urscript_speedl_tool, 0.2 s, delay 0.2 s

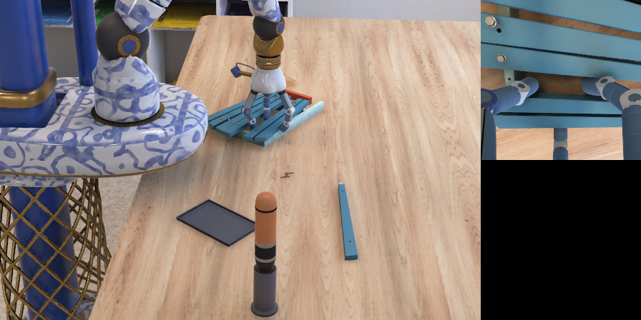R 66 870 1780, 0 100 0, 87 0 50, 62, tips 0 -37 147, 31 18 147, -38 22 147. Base. Camera 903, 0 48 88, 100 0 0

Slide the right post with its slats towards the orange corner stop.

speedl(in_tool([0.000, 0.000, 0.000, 0.00, 0.00, 0.00]), a=5)
rq_move(139)
set_thumb([0.000, 0.000, 0.000])
set_index([0.000, 0.000, 0.000])
set_middle([0.005, 0.000, -0.003])
set_base([0.000, 0.000, 0.00])
